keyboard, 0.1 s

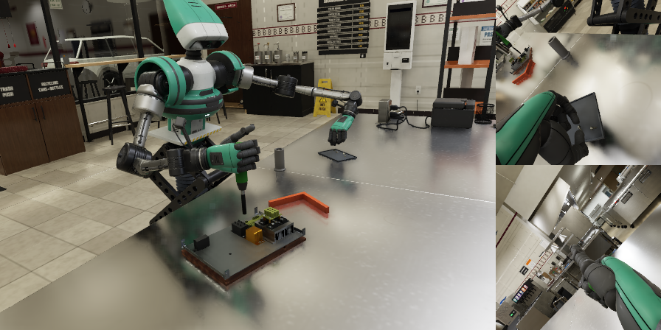R 15 244 884, 88 -7 48, 47 -12 -88, 0, tips 66 95 80, 22 45 77, 5 42 75, -11 40 74, -29 45 75. L 368 455 1516, -1 100 0, 78 0 63, 3, tips 17 -34 107, 18 -61 108, 7 -43 75, -10 -41 66, -21 -39 60. Base. Camera 484, -2 32 95, 100 6 0

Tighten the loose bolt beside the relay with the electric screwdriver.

R> a2 f6 w1
